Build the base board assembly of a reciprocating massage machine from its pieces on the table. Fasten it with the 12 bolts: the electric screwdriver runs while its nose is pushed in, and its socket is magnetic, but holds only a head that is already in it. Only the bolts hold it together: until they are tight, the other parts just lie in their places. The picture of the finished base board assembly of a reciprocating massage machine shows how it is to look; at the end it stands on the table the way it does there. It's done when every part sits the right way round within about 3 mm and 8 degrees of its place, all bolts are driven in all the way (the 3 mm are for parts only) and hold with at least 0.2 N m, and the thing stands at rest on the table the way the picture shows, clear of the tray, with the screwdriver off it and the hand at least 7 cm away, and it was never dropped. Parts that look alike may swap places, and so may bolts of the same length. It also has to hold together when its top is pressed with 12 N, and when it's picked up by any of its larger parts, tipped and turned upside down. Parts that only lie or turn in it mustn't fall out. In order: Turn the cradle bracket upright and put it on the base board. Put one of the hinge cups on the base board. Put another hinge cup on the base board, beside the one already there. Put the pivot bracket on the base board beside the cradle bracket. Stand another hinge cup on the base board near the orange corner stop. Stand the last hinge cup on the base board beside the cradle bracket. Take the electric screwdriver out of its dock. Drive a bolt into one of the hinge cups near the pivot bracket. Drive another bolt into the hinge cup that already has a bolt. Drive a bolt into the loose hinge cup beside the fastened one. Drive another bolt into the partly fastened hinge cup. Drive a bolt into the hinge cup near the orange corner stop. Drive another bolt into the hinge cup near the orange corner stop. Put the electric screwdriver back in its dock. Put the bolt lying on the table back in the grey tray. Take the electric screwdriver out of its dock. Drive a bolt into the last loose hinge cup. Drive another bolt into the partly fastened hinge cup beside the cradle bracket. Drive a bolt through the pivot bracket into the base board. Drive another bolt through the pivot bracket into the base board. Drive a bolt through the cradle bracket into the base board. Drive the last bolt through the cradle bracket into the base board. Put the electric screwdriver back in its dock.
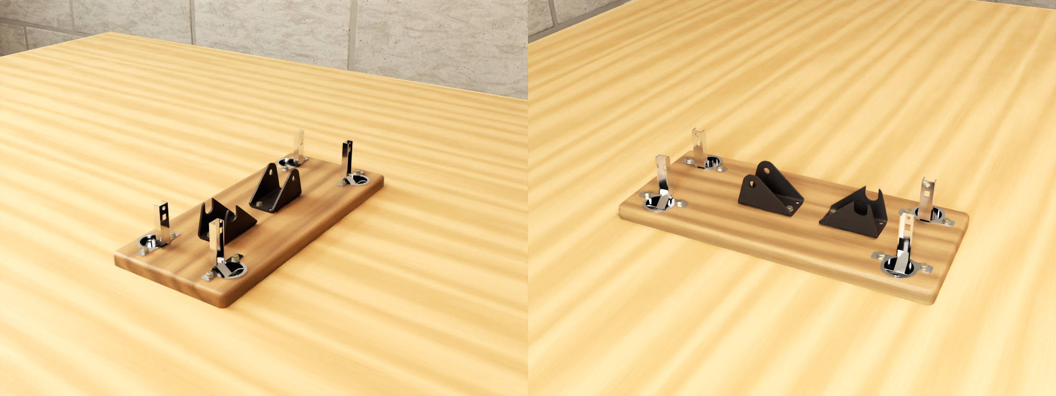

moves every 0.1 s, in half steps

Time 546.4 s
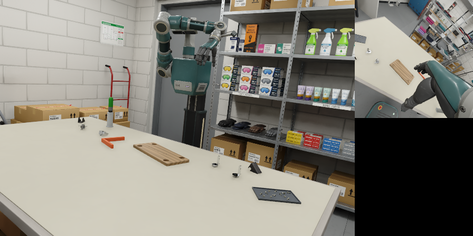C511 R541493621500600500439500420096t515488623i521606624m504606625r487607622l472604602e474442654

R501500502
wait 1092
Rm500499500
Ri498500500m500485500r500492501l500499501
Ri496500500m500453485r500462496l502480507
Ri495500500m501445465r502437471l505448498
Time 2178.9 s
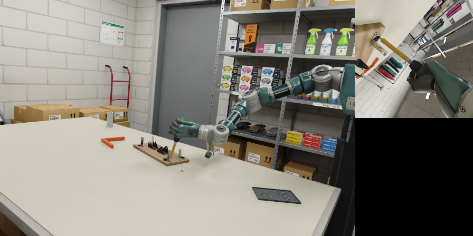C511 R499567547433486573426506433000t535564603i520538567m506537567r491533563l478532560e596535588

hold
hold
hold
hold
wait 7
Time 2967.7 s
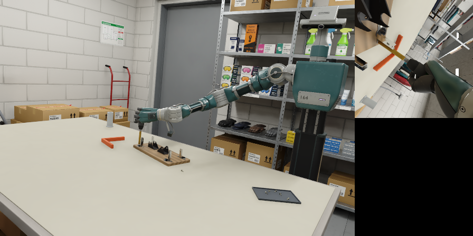C511 R452572606433512573427508432000t535564602i520539566m505538566r490535560l477534557e565540635

hold
hold
hold
hold
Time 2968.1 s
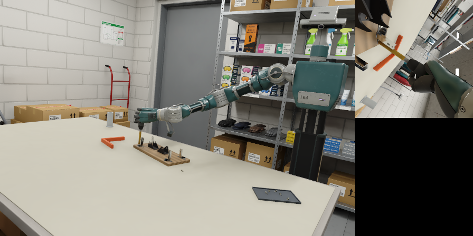C511 R452572606433512573427508432000t535564602i520539566m505538566r490535560l477534557e565540635

R504508500
hold
hold
hold
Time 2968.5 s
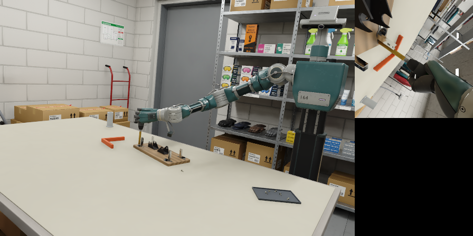C511 R452572606433512573427508432000t535564602i520539566m505538566r490535560l477534557e565540635

R504508500
hold
hold
R504508500
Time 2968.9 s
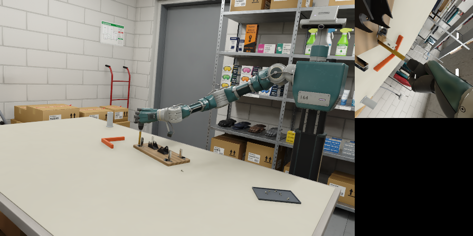C511 R451573606433512573427508432000t535564602i520539566m505538566r490535560l477534557e565540635

Rm501507493
hold
hold
hold
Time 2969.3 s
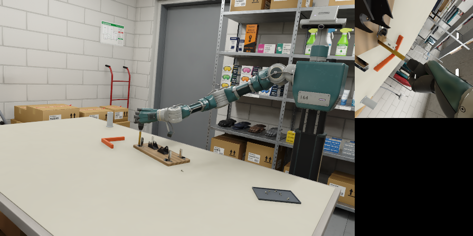C511 R451573606433512573427508432000t535564602i520539566m506538566r490535560l477534557e565540635

Ri501508491
Rm500507493
hold
hold
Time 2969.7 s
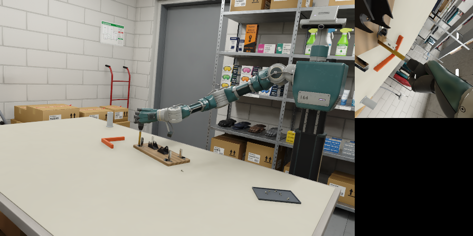C511 R451573606433512573427508432000t535564602i520539566m506538567r490535560l477534557e565540635

Rm499507493
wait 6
Rm500507493
hold
Rl500506492
hold
hold
hold
hold
Ri500509492
hold
Rl501506492
hold
hold
hold
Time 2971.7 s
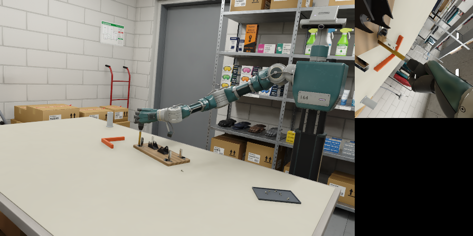C511 R452573606433512573427508432000t535564602i520539566m505538566r490535560l477534557e565540635

Rm501507493
hold
hold
hold
hold
hold
Ri501509491m499507492l501507493
hold
hold
hold
Rr499510496
Rm500507493
hold
Rl500506493
hold
hold
hold
hold
hold
hold
hold
hold
hold
hold
hold
hold
Rr498510495
hold
hold
hold
hold
hold
hold
hold
hold
hold
Rr499510496
hold
hold
hold
hold
Rr499510495
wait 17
Rm500508494
Rr499510496
hold
Rl501507493
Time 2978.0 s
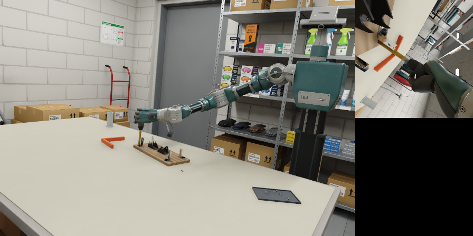C511 R451573606433512573427508432000t535564602i520539566m505538567r491535560l477534557e565540635

Rm500507493
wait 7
Rl500506492
Rm500507492
Rr499510495
hold
hold
hold
Rr498510495
hold
Ri500509492
hold
hold
hold
hold
R504504500
R504500498504500498500m500507493
R502496495506500498500r499510496
